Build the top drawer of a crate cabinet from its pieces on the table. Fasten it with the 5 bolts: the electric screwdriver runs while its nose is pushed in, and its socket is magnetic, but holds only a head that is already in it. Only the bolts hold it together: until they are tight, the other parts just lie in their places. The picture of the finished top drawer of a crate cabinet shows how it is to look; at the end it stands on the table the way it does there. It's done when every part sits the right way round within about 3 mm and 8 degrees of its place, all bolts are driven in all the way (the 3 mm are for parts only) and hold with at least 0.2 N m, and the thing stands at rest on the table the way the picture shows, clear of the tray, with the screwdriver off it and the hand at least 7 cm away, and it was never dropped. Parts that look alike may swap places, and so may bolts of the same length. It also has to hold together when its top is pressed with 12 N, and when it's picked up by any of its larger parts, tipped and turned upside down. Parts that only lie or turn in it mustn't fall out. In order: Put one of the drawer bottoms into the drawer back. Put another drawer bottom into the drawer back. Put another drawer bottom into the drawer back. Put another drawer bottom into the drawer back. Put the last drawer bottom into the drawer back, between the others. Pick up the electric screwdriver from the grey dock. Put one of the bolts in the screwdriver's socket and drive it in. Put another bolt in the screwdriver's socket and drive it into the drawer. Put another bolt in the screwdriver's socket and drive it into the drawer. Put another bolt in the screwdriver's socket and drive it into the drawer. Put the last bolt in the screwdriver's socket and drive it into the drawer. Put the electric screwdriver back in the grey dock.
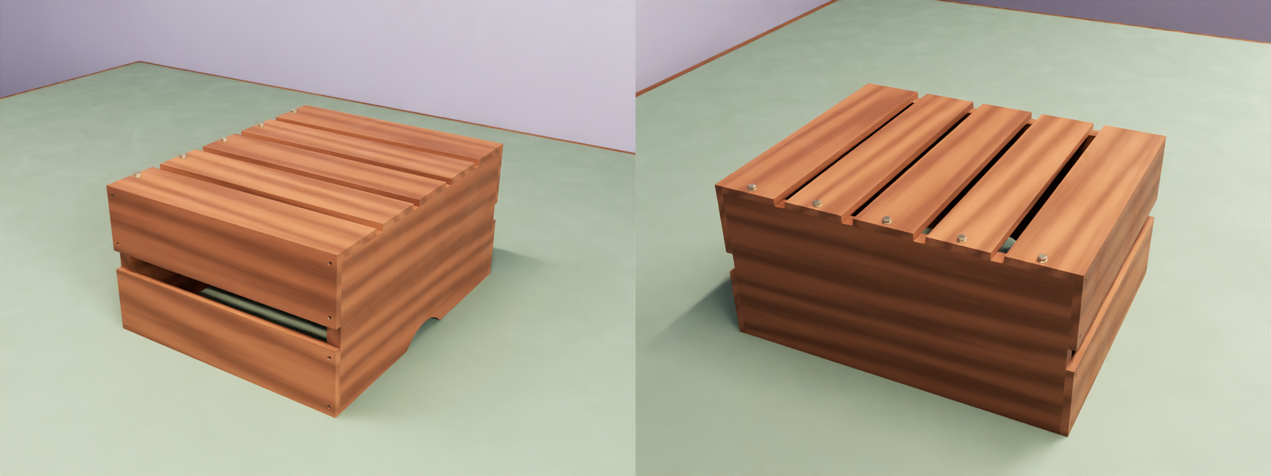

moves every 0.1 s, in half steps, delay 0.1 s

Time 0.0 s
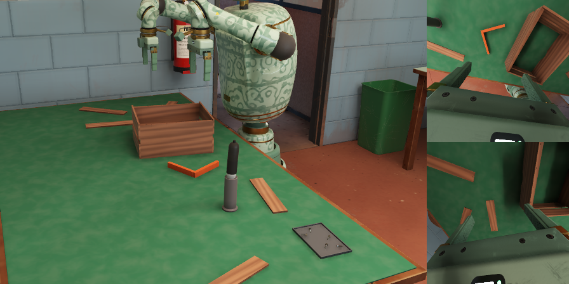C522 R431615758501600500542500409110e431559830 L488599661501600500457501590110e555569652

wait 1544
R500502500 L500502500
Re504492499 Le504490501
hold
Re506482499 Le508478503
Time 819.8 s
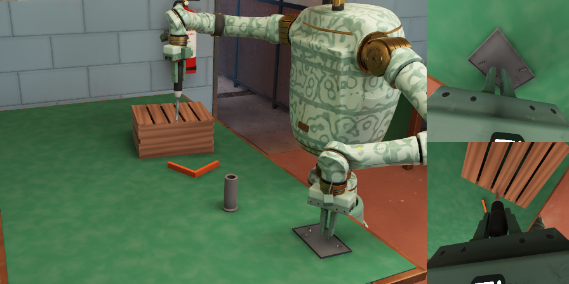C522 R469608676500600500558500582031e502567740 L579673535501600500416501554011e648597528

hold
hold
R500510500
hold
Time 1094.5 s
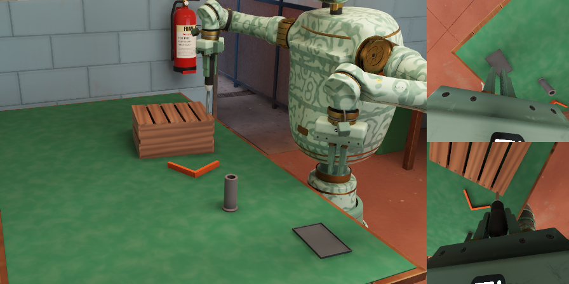C522 R496604683500600500558500582031e511563754 L574619516501600500409501541011e646573519

R502506500
R502504500
R502506500
R502506498
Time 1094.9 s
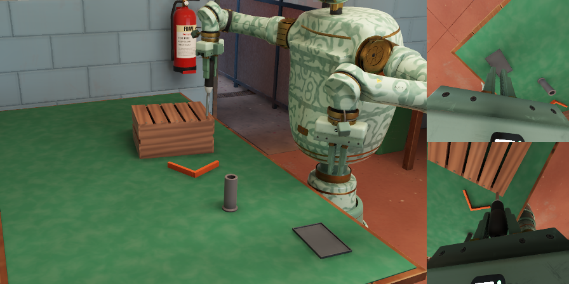C522 R496606683500600500558500582031e511564754 L574619516501600500409501541011e646573519

R500498500
R500496500
hold
hold
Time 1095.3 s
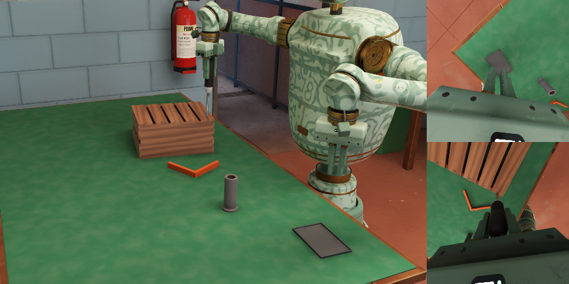C522 R496606683500600500558500582031e511564754 L574619516501600500409501541011e646573519

hold
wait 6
R500498498
R498500498
R500500498
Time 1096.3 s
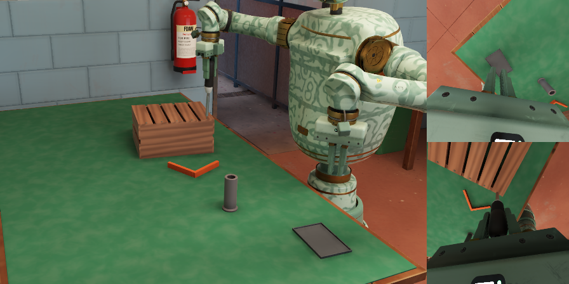C522 R496606683500600500558500582031e511564754 L574619516501600500409501541011e646573519

R504500499
R506500501
hold
R501500504
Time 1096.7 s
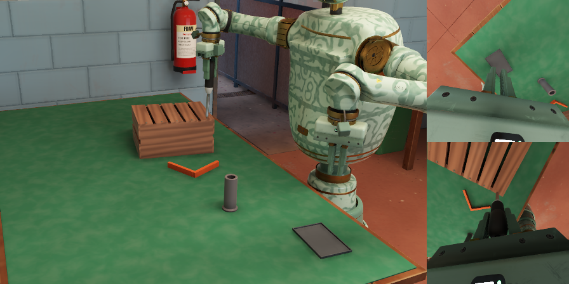C522 R497606683500600500558500582031e511564753 L574619516501600500409501541011e646573519

hold
R499500504
R498500502
hold
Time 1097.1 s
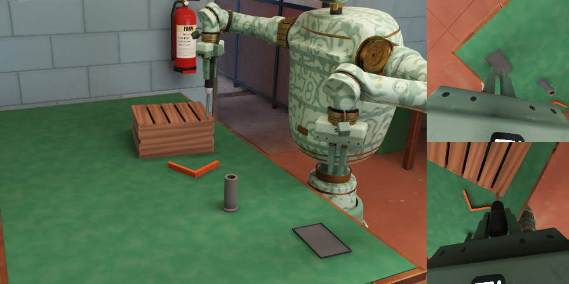C522 R496607683500600500558500582031e511565754 L574619516501600500409501541011e646573519

R498500498
R500500498
R502500498
hold
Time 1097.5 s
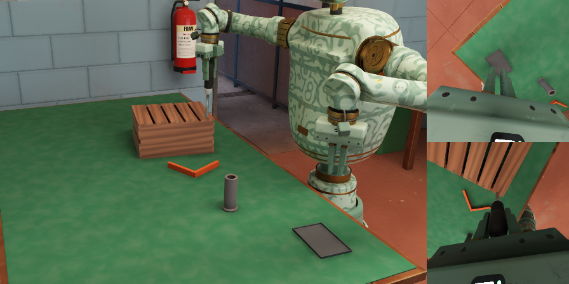C522 R496607683500600500558500582031e511565754 L574619516501600500409501541011e646573519

R502498502
R502498502
hold
hold
hold
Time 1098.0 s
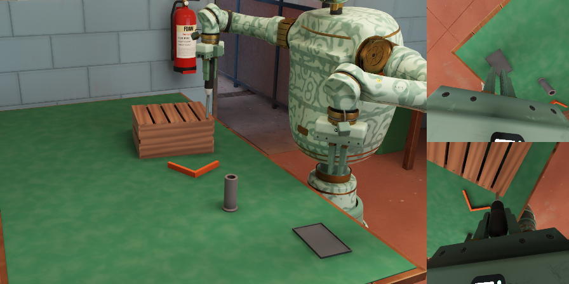C522 R496607683500600500558500582031e511565754 L574619516501600500409501541011e646573519

Re498508500
hold
hold
hold
R502498500
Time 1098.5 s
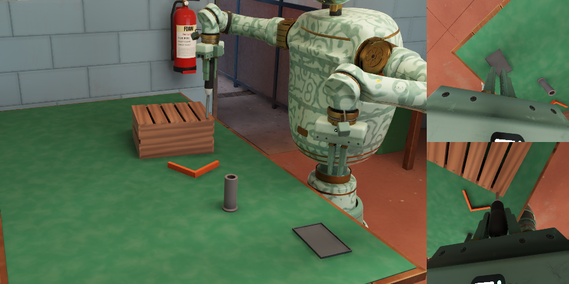C522 R496607683500600500558500582031e511566754 L574619516501600500409501541011e646573519

R502500500
R502506500
R502510500
R502512500
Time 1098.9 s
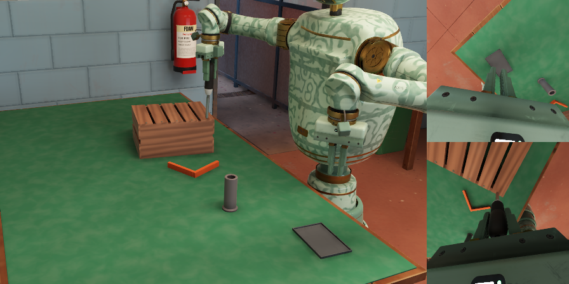C522 R496608683500600500558500582031e511566754 L574619516501600500409501541011e646573519

hold
hold
R500506500
R500508500
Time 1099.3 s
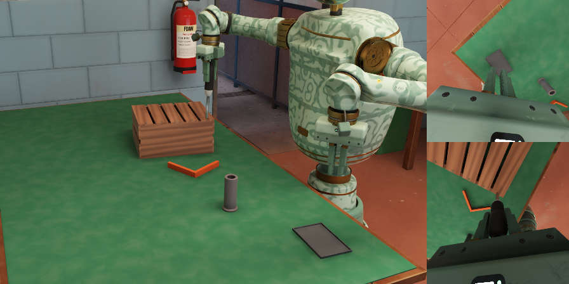C522 R497609683500600500558500582031e511566754 L574619516501600500409501541011e646573519

hold
R502508502
hold
hold
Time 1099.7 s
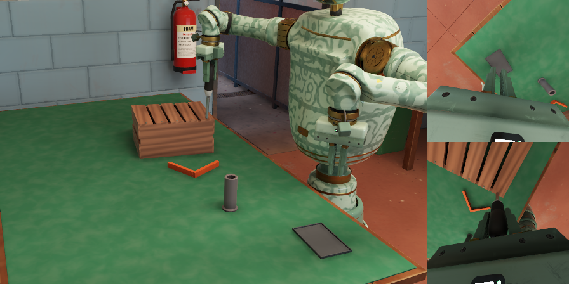C522 R496609683500600500558500582031e511567754 L574619516501600500409501541011e646573519

R500510500
hold
hold
hold
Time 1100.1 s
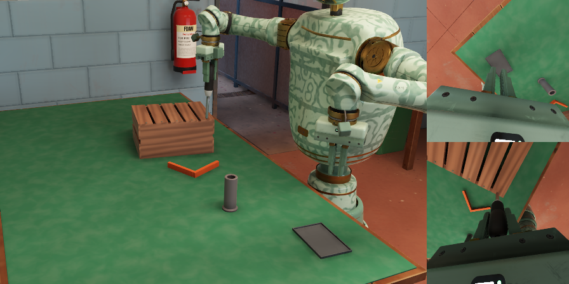C522 R496609683500600500558500582031e511567754 L574619516501600500409501541011e646573519

hold
hold
hold
hold
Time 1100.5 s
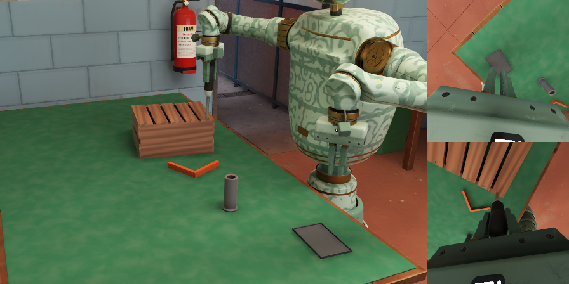C522 R496609683500600500558500582031e511567754 L574619516501600500409501541011e646573519

hold
hold
hold
R502510500
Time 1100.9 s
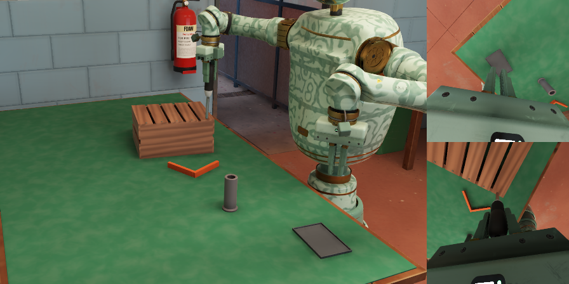C522 R496609683500600500558500582031e511567754 L574619516501600500409501541011e646573519

hold
hold
hold
hold
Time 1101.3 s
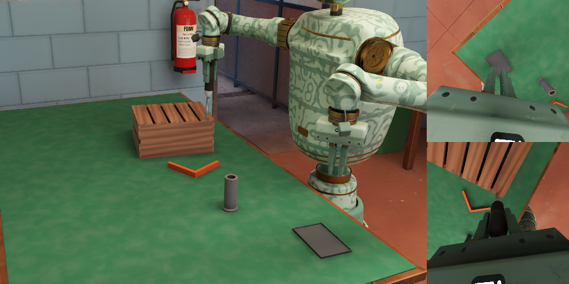C522 R496609683500600501558500582031e511567754 L574619516501600500409501541011e646573519

hold
hold
hold
hold
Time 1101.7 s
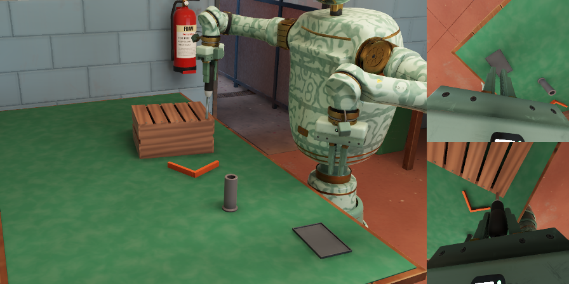C522 R496609683500600501558500582031e511567754 L574619516501600500409501541011e646573519

hold
R502510502
hold
hold
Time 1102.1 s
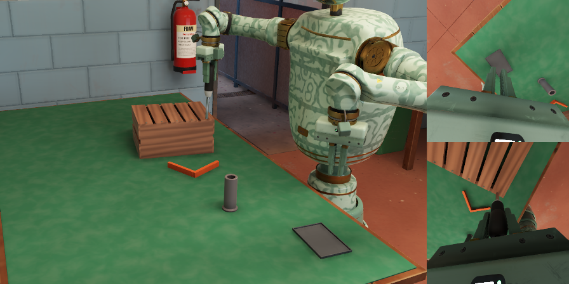C522 R496610683500600500558500582031e511567754 L574619516501600500409501541011e646573519

hold
hold
hold
R500510500
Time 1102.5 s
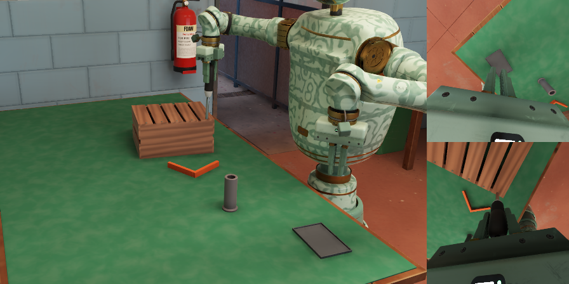C522 R496610683500600500558500582031e511567754 L574619516501600500409501541011e646573519

hold
hold
hold
hold
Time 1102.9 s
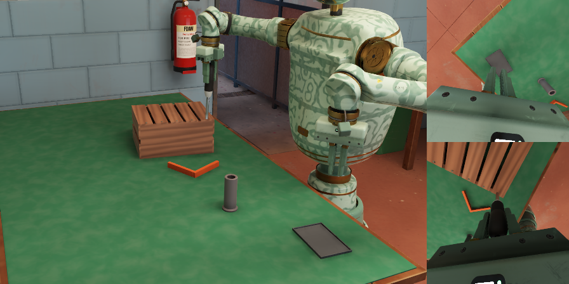C522 R496610683500600500558500582031e511567754 L574619516501600500409501541011e646573519

hold
R502510500
hold
hold
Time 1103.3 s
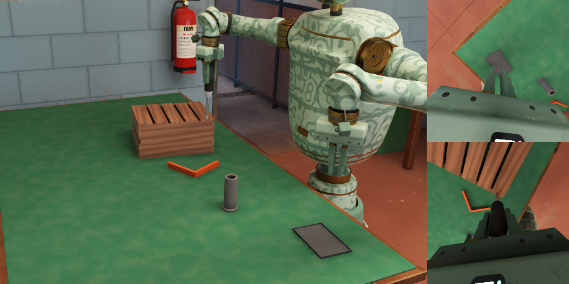C522 R496610683500600500558500582031e511567754 L574619516501600500409501541011e646573519

hold
hold
hold
hold
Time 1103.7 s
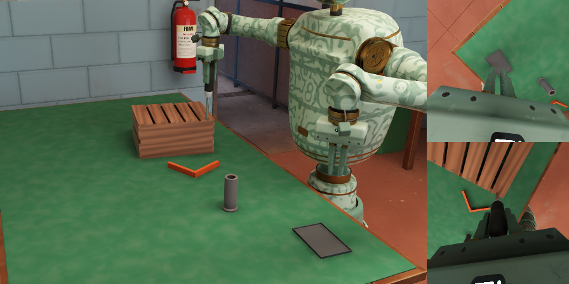C522 R496610683500600501557500582031e511567754 L574619516501600500409501541011e646573519

hold
hold
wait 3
Re502520500
hold
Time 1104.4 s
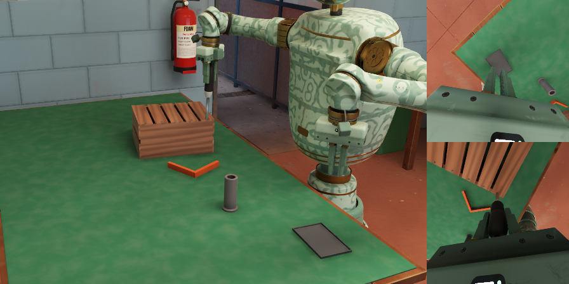C522 R496610683499600501558500582031e511567754 L574619516501600500409501541011e646573519

hold
hold
R500510500
hold
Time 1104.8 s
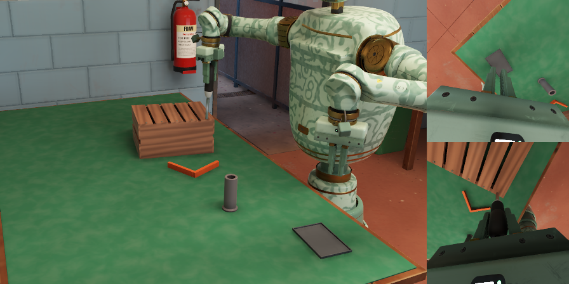C522 R496610683500600501558500582031e511569754 L574619516501600500409501541011e646573519

hold
hold
hold
hold
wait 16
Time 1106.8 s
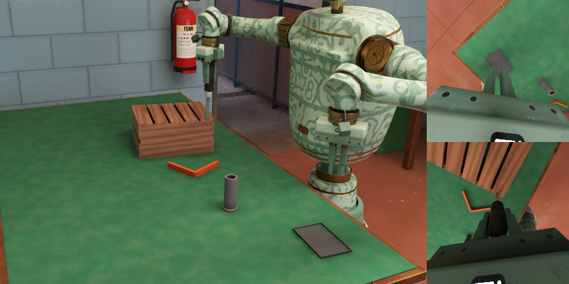C522 R496610683500600500558500582031e511569753 L574619516501600500409501541011e646573519

hold
hold
hold
hold
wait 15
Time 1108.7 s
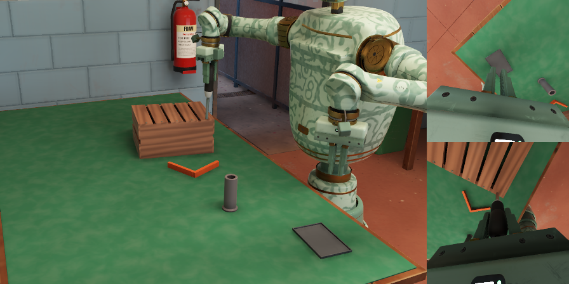C522 R496610683500600500558500582031e511569753 L574619516501600500409501541011e646573519

hold
hold
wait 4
R502506500 L500498500
R502498500 L500494500
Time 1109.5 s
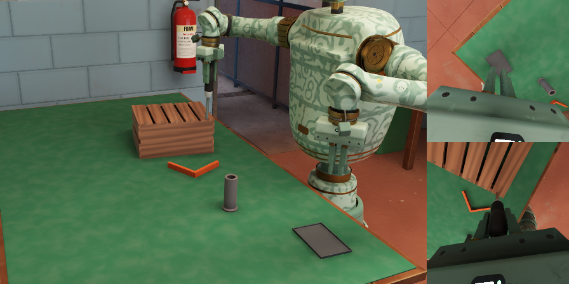C522 R496610683500600500558500582031e511569753 L574619516501600500409501541011e646573519

R502482500 L500490502
R502466500 L500486502
R503452494 L504482499
R507448483 L511482494
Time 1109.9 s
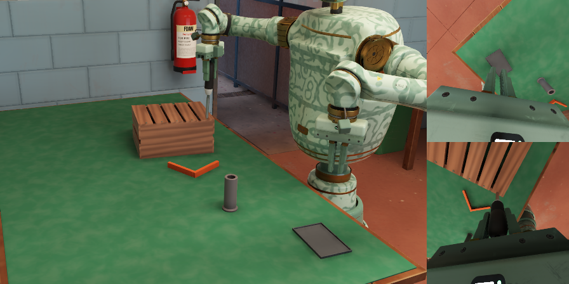C522 R496606683500600500558500582031e510567753 L574617516501600500409501541011e646572519

R510456463 L523488485
R511470441 L534496477
R516486422498500498500 L546504465
R521498406 L560512455
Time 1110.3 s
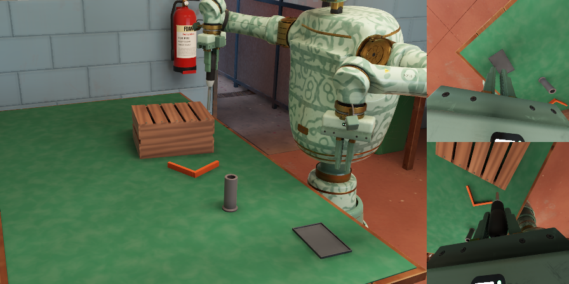C522 R498598676500600501558499582031e505562746 L579615513501600500409501541011e650560521

R521504400 L566516454
R521506400 L559516459
R521508400498500500500 L545512471e522486517
R524510398 L531508481
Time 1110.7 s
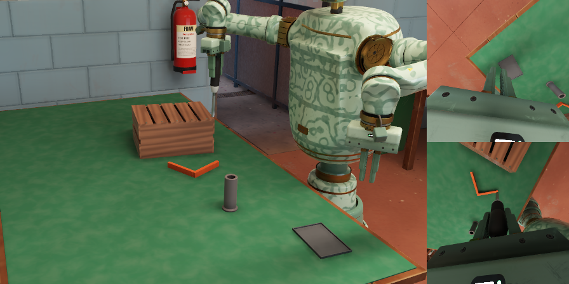C522 R502598658501600500558499582031e496560726 L590618505501600500409501541011e658546527

R524512398 L518504489
R524508398496500499500
R523508400
R523508400
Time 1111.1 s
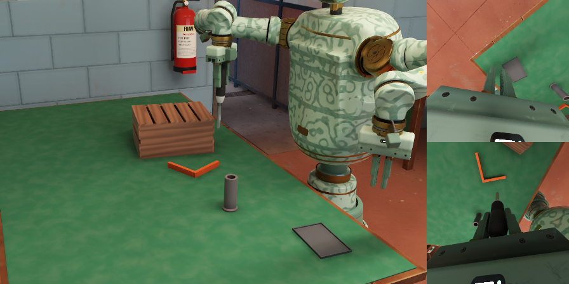C522 R507601634502600500558499582031e492560705 L595619501501600500409501541011e660545528

R522510398498500500500e511514401
R520508396498500498500 L502500500
R520508396496500497500
R520506400
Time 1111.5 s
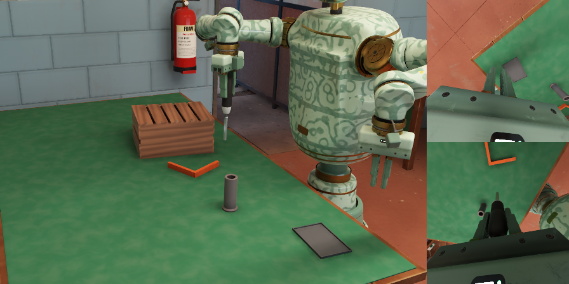C522 R512603612503600500558498582031e495562683 L595619501501600500409501541011e660545528

R520506400
R522506398
R523508402498500500500
R521510414
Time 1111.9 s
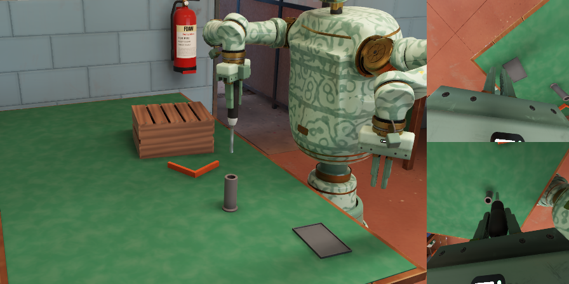C522 R516604591504600499558499582031e503562663 L595619501501600500409501541011e660545528

R517510432496500499500
R511510453
R504510474
R500510490
